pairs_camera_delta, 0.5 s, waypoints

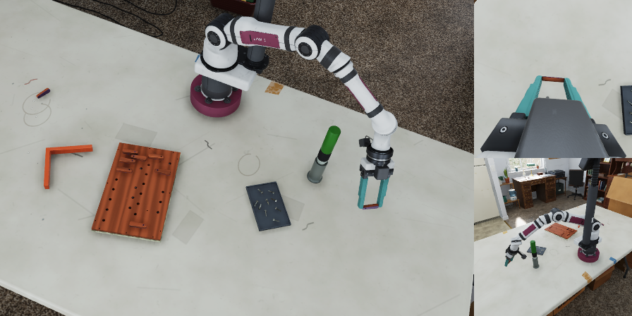R 376 127 1394, -3 89 46, -98 5 -16, 46. Camera 1255, 11 -57 -82

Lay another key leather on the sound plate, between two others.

position x=-95 y=-115 z=-116 rotation rx=+8.0 ry=+1.1 rz=+1.4 grip=-10
